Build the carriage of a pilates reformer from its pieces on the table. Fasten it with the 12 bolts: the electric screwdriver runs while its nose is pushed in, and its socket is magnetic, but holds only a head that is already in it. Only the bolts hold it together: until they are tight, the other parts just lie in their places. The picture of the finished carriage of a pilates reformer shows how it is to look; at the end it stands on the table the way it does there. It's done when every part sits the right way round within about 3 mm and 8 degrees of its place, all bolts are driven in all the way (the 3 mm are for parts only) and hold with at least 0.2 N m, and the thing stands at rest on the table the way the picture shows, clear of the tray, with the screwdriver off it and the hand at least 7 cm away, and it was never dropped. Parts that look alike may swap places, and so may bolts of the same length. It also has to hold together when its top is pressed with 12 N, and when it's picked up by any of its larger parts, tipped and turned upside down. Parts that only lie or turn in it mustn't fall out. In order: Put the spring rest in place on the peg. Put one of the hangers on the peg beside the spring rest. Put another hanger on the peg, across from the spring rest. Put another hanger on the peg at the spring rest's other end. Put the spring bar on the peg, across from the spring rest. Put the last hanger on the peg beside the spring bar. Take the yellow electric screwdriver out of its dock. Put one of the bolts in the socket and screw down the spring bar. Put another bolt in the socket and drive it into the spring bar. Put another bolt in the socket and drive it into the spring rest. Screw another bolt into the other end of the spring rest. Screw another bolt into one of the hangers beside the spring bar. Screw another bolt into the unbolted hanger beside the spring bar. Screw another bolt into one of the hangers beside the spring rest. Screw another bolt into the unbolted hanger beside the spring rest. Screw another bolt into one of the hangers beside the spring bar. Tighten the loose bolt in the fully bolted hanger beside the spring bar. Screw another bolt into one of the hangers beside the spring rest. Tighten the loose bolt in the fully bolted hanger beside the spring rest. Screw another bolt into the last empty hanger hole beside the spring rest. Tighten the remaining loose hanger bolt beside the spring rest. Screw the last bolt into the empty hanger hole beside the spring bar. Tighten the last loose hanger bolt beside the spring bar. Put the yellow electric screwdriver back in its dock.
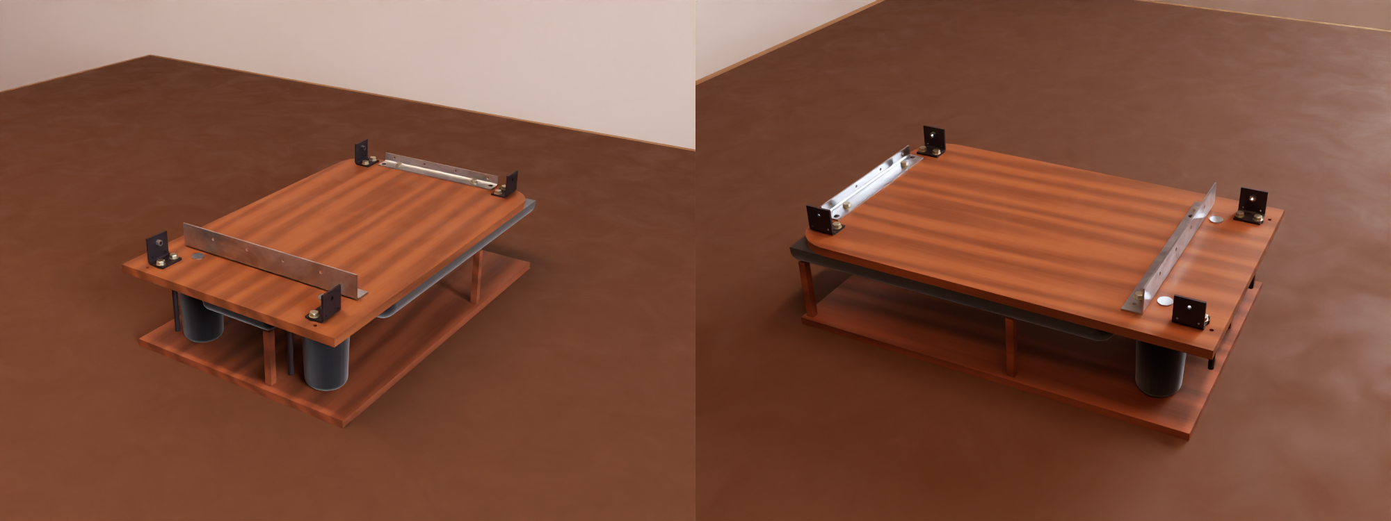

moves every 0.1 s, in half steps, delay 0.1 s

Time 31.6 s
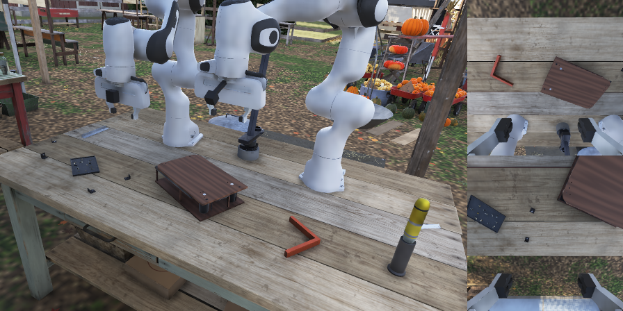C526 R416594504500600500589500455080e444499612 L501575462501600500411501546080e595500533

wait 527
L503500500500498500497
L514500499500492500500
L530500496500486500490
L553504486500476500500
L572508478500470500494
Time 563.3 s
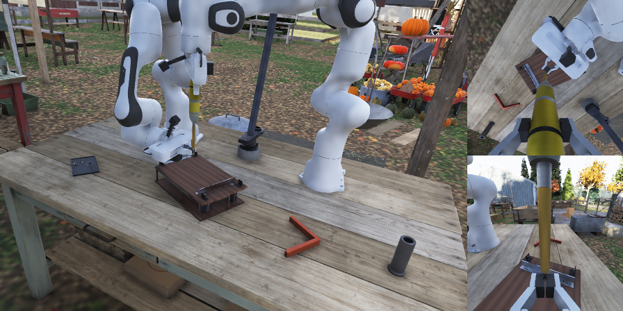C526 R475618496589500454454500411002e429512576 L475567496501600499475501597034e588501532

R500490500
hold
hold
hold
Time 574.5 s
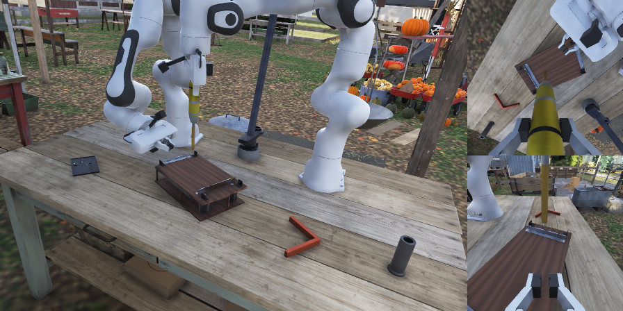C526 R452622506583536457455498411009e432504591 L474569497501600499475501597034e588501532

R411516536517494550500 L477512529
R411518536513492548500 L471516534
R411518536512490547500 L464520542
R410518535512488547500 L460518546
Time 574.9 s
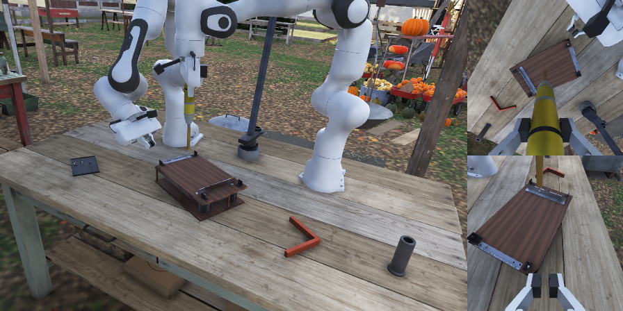C526 R434625514566567466461493408009e436502600 L469572503501600499475501597034e584502532

R408520536511486545500 L459520548
R408520536508482542505 L462522546
R406520537509480539500 L464524547
R406520537507478538500 L464524547
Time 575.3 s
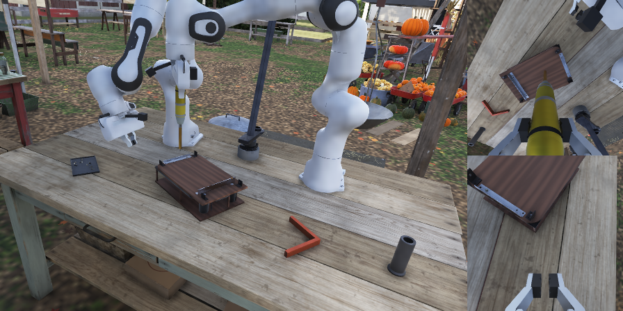C526 R412629522543588478476488404014e435501602 L460577514501600499475502597034e575504531

R406520537506474536497 L464526545
R406522540506472533500 L466528543
R406524537507470531500 L469532535
R410526535507468528500 L476534527e472512507
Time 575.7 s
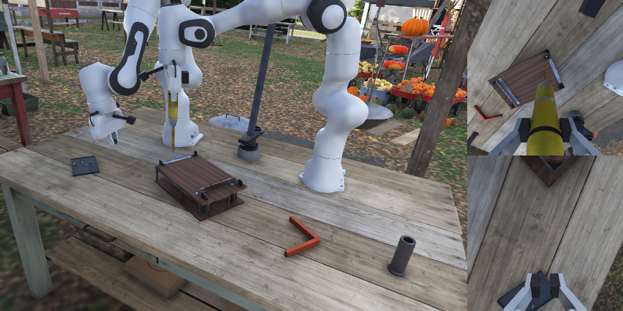C526 R395633529525596487495488401011e432502601 L453582522501600499475502597034e570506531

R410530532505464525500 L485534517
R410534532505460522500 L492530509
R413536532505458519500 L497522503
R417536531504454517500 L500516500
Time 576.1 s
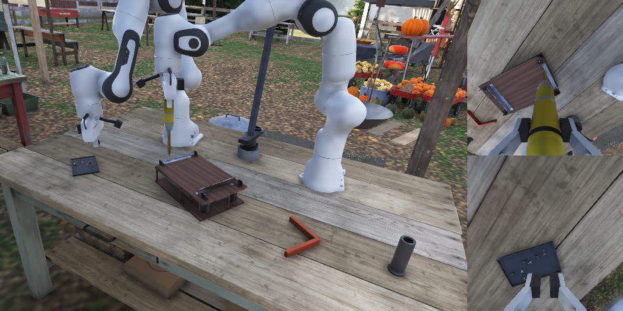C526 R373640537509600496526494404011e422505595 L449590526501600499475501597034e565509531

R424540530503450513500 L500506500
R432546527503450510500
R448554519501452507500
R466556512501458504500
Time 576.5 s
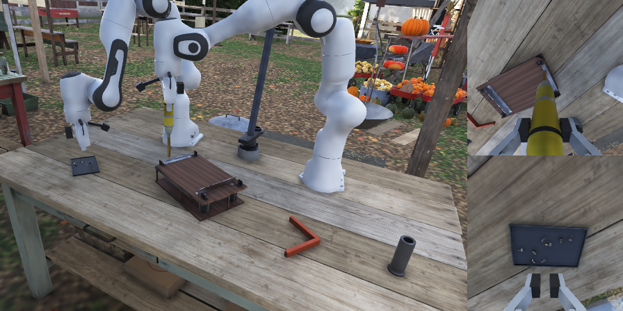C526 R359647542502600500555499417011e415509591 L449592526501600499475501597034e565509531

R484552505500476503500
R496542501
R500524500
R500508500500500500500
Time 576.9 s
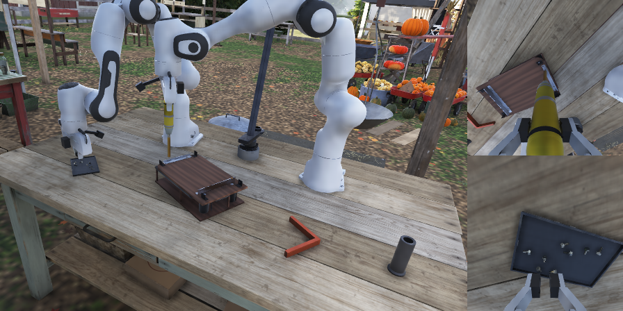C526 R355658544500600500571500429011e406516586 L449592526501600499475501597034e565509531

hold
R501500502
hold
hold
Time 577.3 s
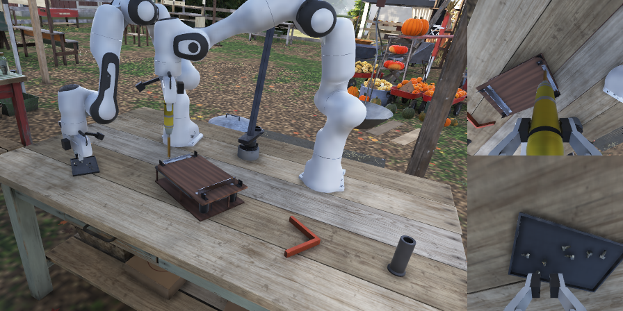C526 R355658544500600500571500429011e406516586 L449592526501600499475501597034e565509531

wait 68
R500510500 L500502500
R500520500 L500506500
R501524502 L500510500
R500516500 L500508500
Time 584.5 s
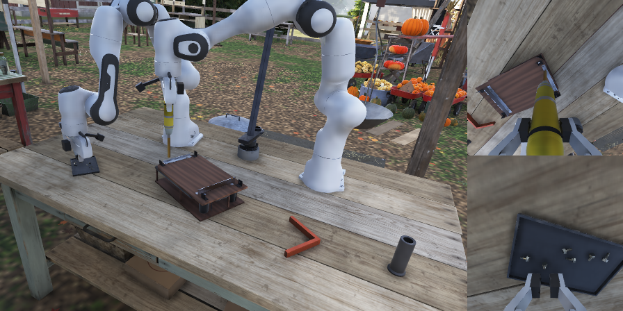C526 R355660544500600500571500429011e404517585 L449593526501600499475501597034e564509531

R500512500 L500506500
R500508500 L500504500
R501504502
L500500500
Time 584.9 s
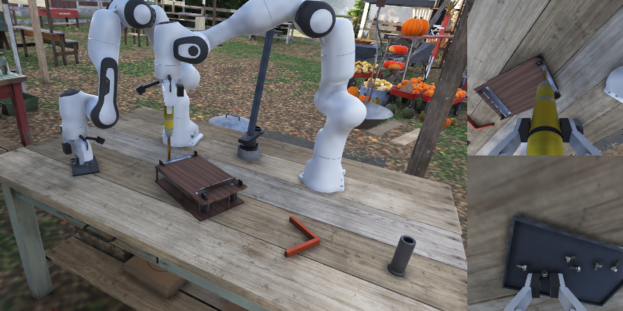C526 R355663544500600500571500429011e403519583 L449595526501600499475501597034e564509531

hold
L500500500
L501500502
L501502502
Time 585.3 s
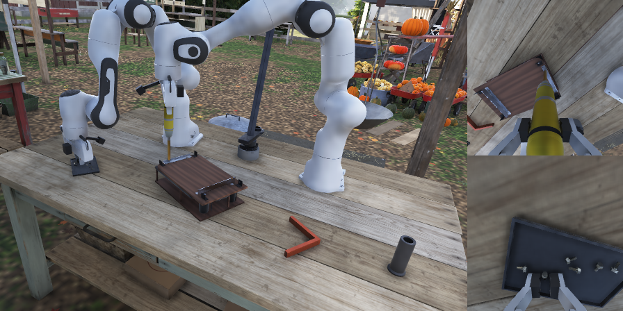C526 R355663544500600500571500429011e403519583 L449595526501600499475501597034e564509531

hold
hold
L500500500
hold
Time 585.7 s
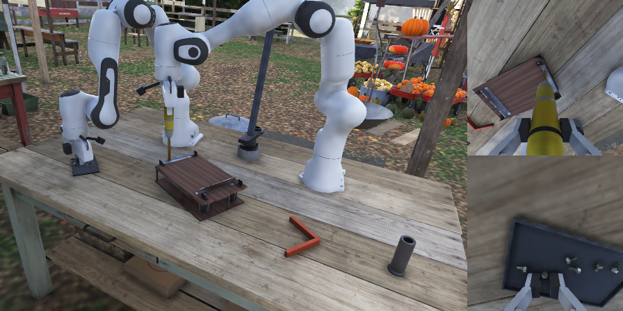C526 R355663544500600500571500429011e403519583 L449596526501600499475501597034e564509531

L500500500
hold
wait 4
R500500500500500500489 L499500498
L499504498
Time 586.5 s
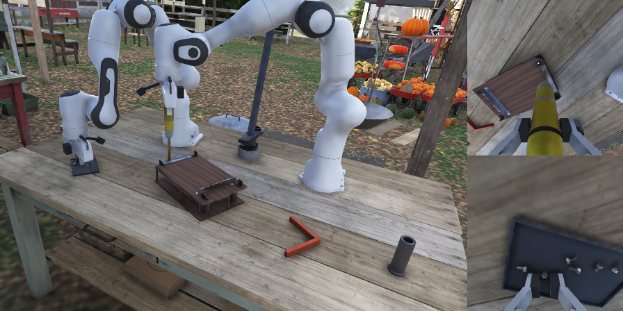C526 R355663544500600500571500429011e403519583 L449596526501600499475501597034e564509531

L499508498
L500508500
L500510500
L500512500
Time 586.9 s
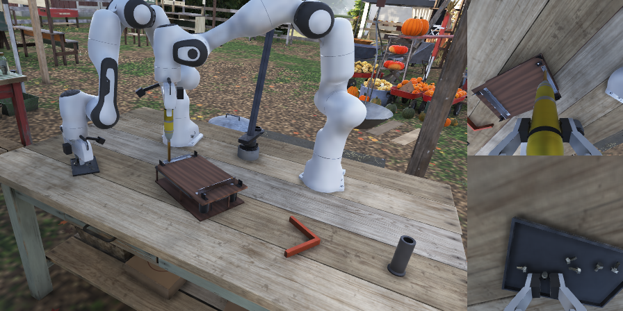C526 R355663544500600500571500429011e403519583 L449597526501600499475501597034e563510531

R502494499
R503482495 L502510499
R507478487 L503510500
R517484476
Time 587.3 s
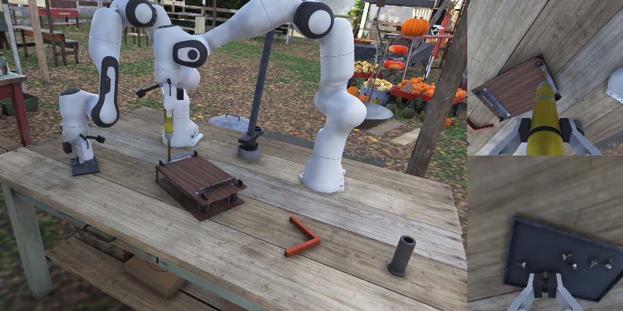C526 R356661543500600500571500429006e404518584 L449598526501600499475501597034e563510531

R522494470 L501510502
R522500467 L500512500
R517508473
R512516483 L502512499
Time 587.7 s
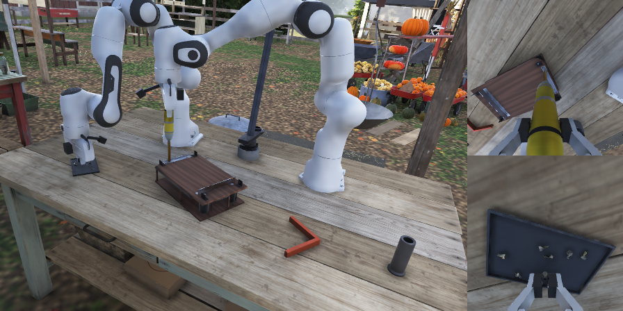C526 R360660537500600500571500429006e407517582 L449598526501600499475501597034e563510531

R505518491
R502514496
R502508499500500500514 L501510502
R500504500500500500504
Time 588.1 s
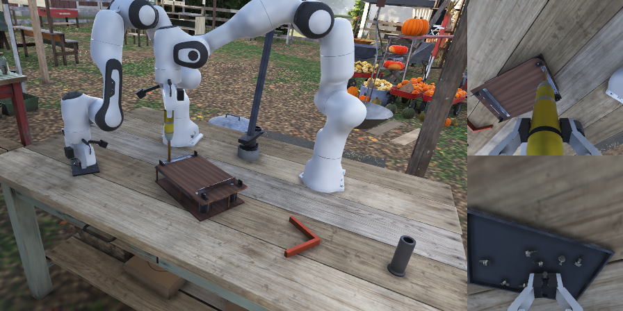C526 R361663535500600500571500429006e406519580 L449598526501600499475501597034e563510531

hold
hold
hold
hold
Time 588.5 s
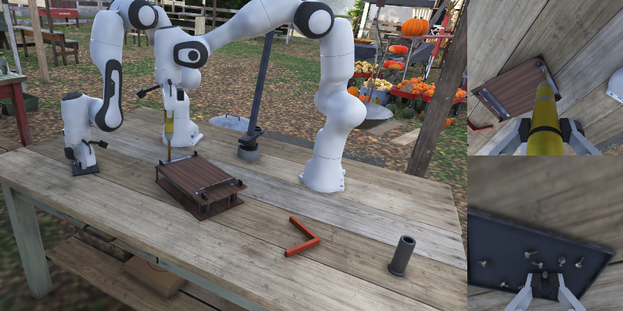C526 R361663535500600500571500429010e406519579 L449598526501600499475502597034e563510531

hold
hold
hold
hold
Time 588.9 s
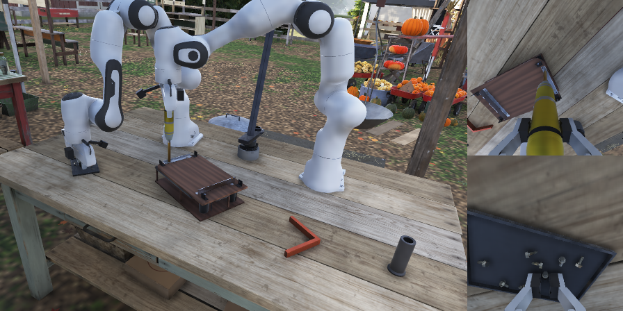C526 R361663535500600500571500429010e406519579 L449598526501600499475501597034e563510531

hold
hold
hold
hold
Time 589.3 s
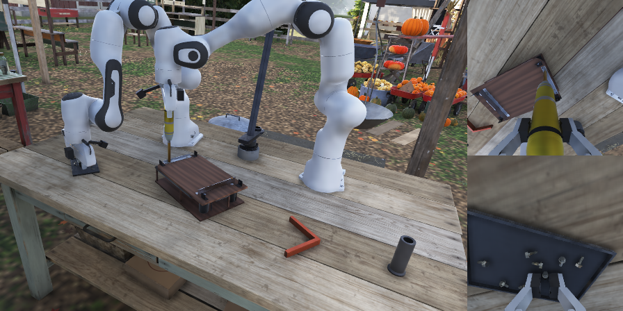C526 R361663535500600500571500429010e406519579 L449598526501600499475501597034e563510531

hold
hold
hold
hold
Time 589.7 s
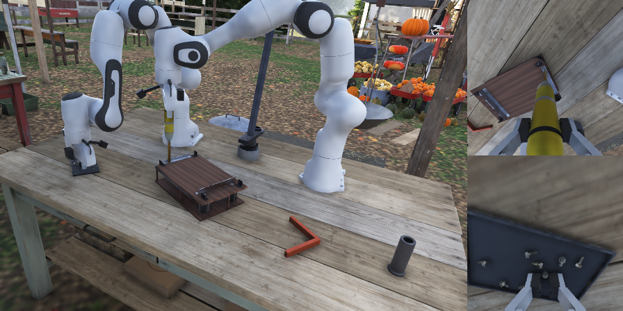C526 R361663535500600500571500429010e406519579 L449598526501600499475501597034e563510531

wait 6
L500504500500498500500
L501498502500492500500
L503498500500490500500
L503500500
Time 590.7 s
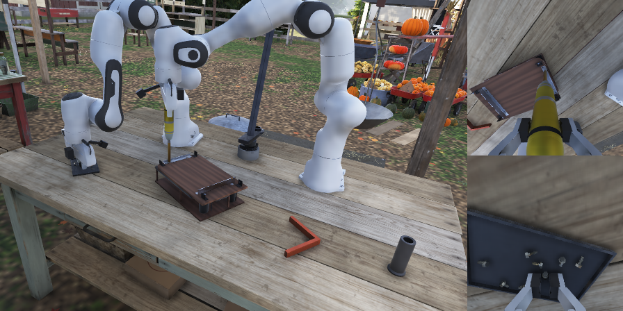C526 R361663535500600500571500429010e406519579 L449598526501600499471502596034e563510531

L500500500
hold
hold
hold
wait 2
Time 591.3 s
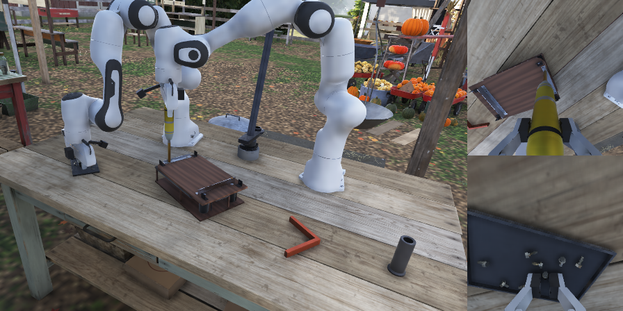C526 R361663535500600500571500429010e406519579 L449598526501600499470502595034e563510531

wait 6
L500498500
L500486500
L499478498
hold
hold
hold
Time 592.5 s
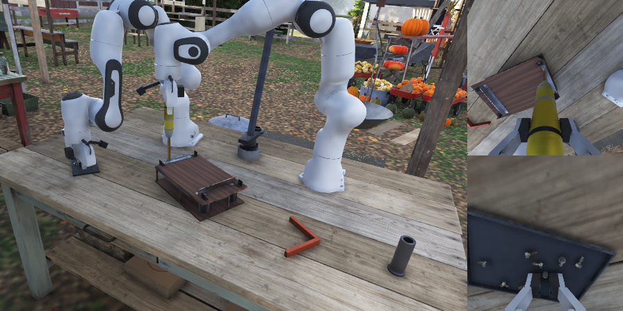C526 R361663535500600500571500429010e406519579 L449595526501600499470501595034e564509531

hold
L500496500
hold
hold
hold
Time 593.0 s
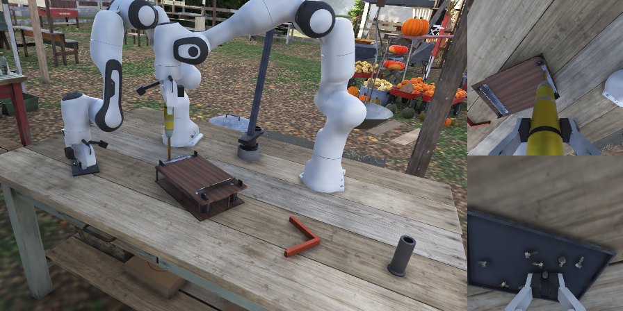C526 R361663535500600500571500429010e406519579 L449595526501600499470501595034e564509531

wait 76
R497500497500502500500
R495500494
R495500494
R496500495
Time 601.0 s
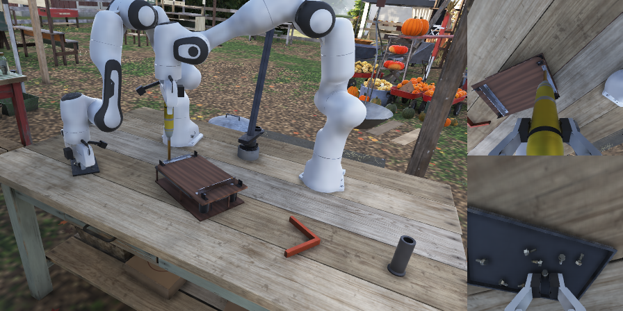C526 R360663534500600500570500429010e405519579 L449595526501600499470502595034e564509531

hold
hold
R498500501500502500490
hold
R500500500
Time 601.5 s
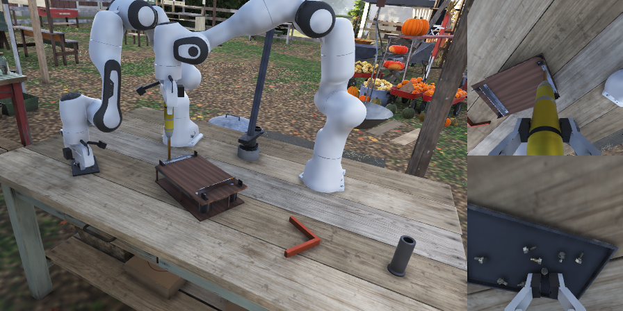C526 R360663534500600500570500428010e405520579 L449595526501600499470501595034e564509531

hold
hold
hold
hold
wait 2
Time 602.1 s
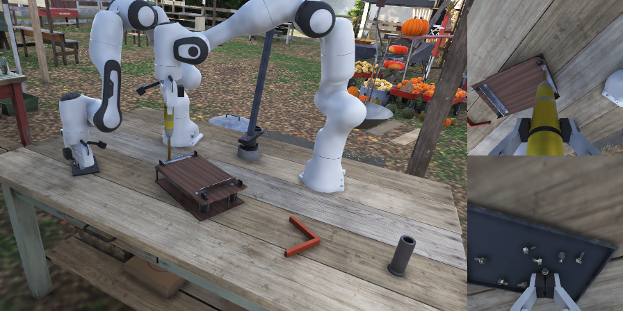C526 R360663534500600500569500428002e405520579 L449595526501600499470501595034e564509531

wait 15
R500490500 L500494500
R499474498 L500488500
R503456497500508500500 L500478500
R515444496500524500500 L500468500
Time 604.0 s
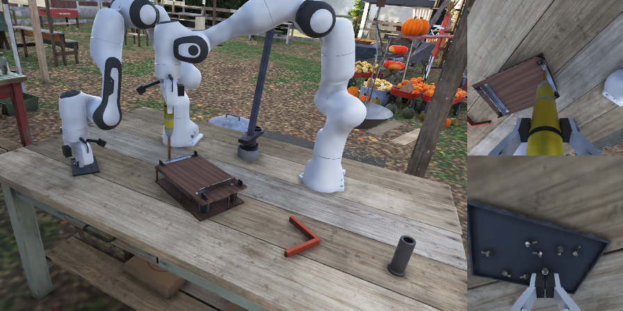C526 R360658534500600500568500427002e408517581 L449593526501600499470502595034e564509531

R534440491499540498500 L505460493
R554442484498550494500 L511454486500502500500
R572450481498552488500 L520452474
R582456475499550486500 L528454465500502500500
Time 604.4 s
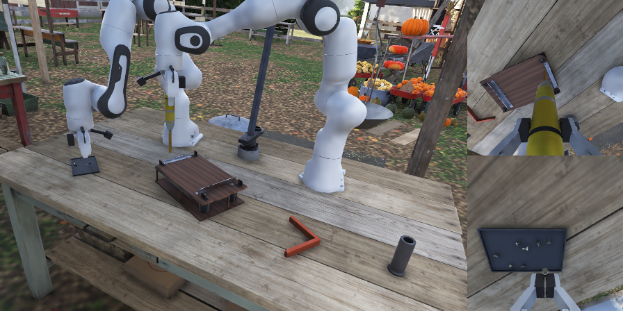C526 R370646531503600498539496408002e419509588 L451584523501600499471502596034e568507531

R587464474496546483500 L536460458
R587466471495544478500 L539466456500502500500
R590470471494540474500 L539470456
R591470470495536471500 L539474453502502499500
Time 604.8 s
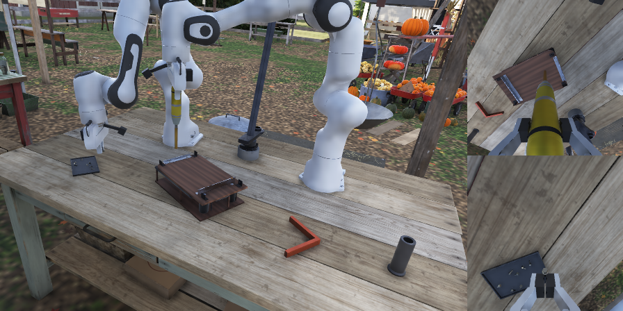C526 R386640526514599492509491401002e426505592 L458578515501600499473501596034e574504531

R594472470495532468500 L541474452502502499500
R597474470494530467500 L541474449500502500500
R599476469494526464500 L539476450
R596478469493522459500 L536480455500502500500
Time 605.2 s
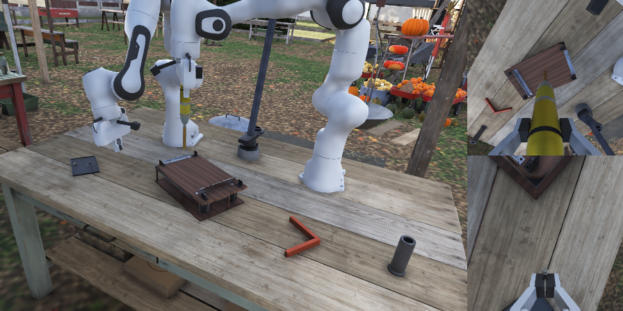C526 R407634520532593483482488402002e432503597 L467573505501600499474501597034e582502531

R593478469490520456500 L532480464
R593478469489518455500 L527482470
R594478467488514453500 L521484478
R594480467488510450500 L515488483499500498500
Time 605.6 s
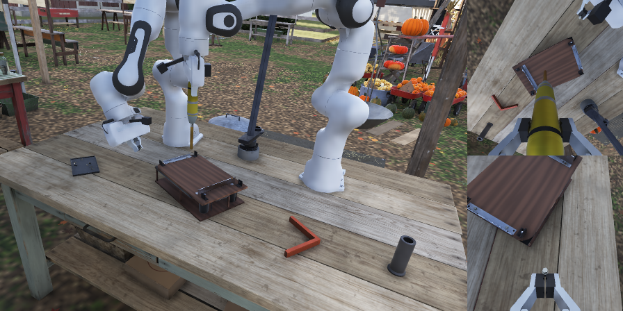C526 R427630514555578471465491407002e435502598 L474569498501600500475501597034e587501532

R592482467487508449500 L508490488
R590484468484508449500
R589486470481506448500
R583486472480504450500
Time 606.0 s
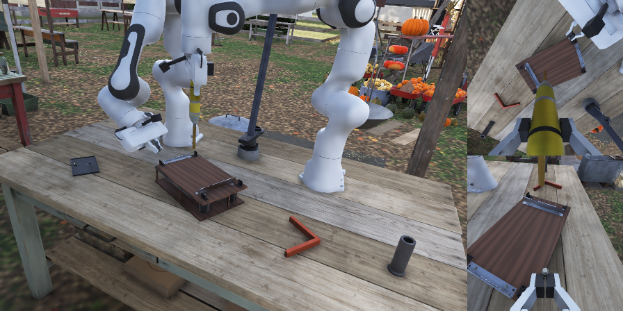C526 R446626507577551461457496410002e434504593 L475568496501600499475501597034e589501532

R573486472481502451500
R561488474481502454500
R554492477480500460500
R548494479481500464500
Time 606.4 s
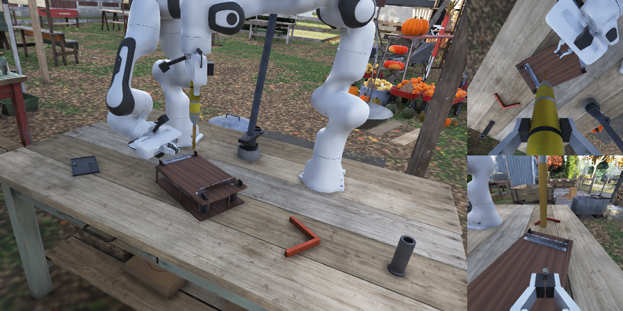C526 R461623502588518455455500411002e429508583 L475568496501600499475501597034e588501532

R542496479486500473500
R540500480493500485500
R538502480
R533502484
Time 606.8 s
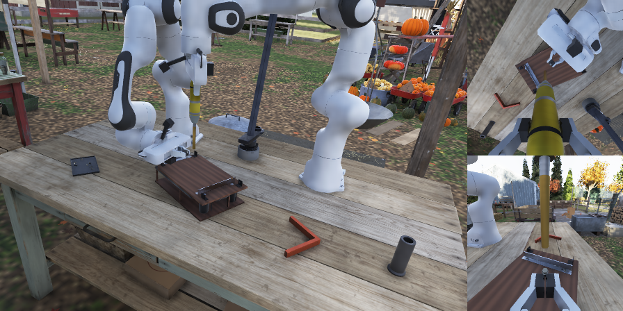C526 R471622498589500455455500411002e425514574 L475568496501600499475501597034e588501532

R523500487
hold
R502502499500502500500
hold
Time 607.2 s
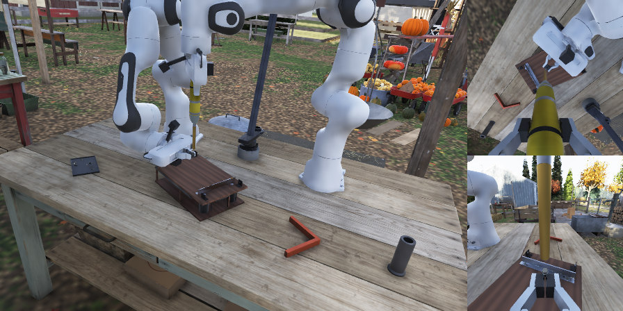C526 R474622496589500455455500411002e427515572 L475568496501600499475501597034e588501532

hold
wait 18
R500498500500500500509
R505494496
R511488494500500500509
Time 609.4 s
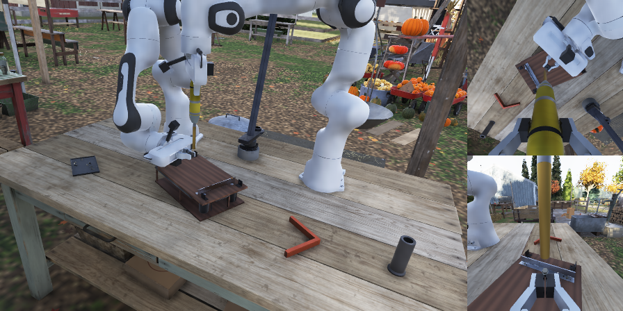C526 R474623496589500454454500411002e427515572 L475568496501600499475501597034e588501532

R511486494500500500509
R506488498500500500509
R500490500500500500509
R500492500
